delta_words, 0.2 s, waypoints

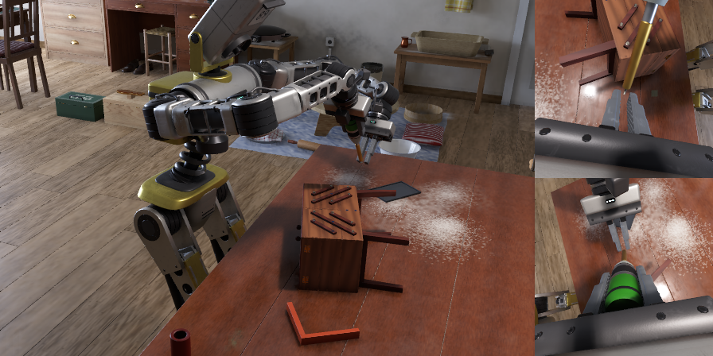R 243 567 1578, 29 81 50, 86 0 -50, 37. L 293 689 1665, -32 77 -55, -86 0 50, 12. Base. Camera 885, 1 41 91, 100 -2 0

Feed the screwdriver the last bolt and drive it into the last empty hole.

R left 10 up 10 near 20 tipnear 1 close 37 L right 10 up 10 away 10 tipaway 0 B499500500
